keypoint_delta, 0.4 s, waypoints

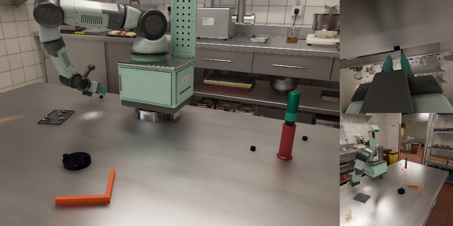R -345 442 1438, 37 50 78, -90 0 43, 25. Camera 480, 0 36 93, 100 0 0

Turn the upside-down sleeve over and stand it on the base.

R496509504495500501504500497
